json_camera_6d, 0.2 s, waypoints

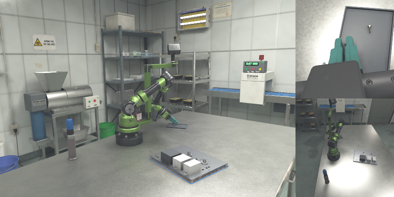R 212 181 1679, 77 63 12, 1 18 -98, 7. Camera 1259, -2 -98 -18
{"arm": {"position": [0.212, 0.181, 1.679], "rotation": [0.638, -0.758, -0.133, 0.006, 0.178, -0.984], "gripper": 0.007}}

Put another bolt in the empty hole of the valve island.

{"arm": {"position": [0.212, 0.181, 1.679], "rotation": [0.640, -0.757, -0.133, 0.007, 0.178, -0.984], "gripper": 0.000}}
